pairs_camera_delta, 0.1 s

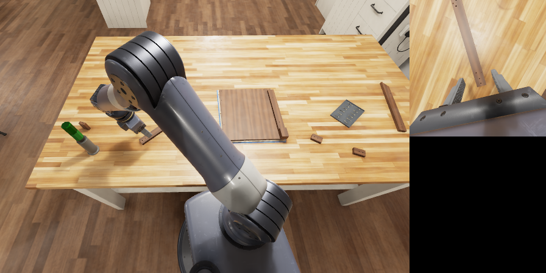R -247 -30 772, 21 37 90, 67 62 -41, 63. Base. Camera 1480, 0 -51 -86

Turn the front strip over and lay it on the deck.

position x=+24 y=-37 z=-14 rotation rx=-4.5 ry=-4.0 rz=+3.0 grip=+5 | base forward=+0 left=+0 turn_left=+0.0
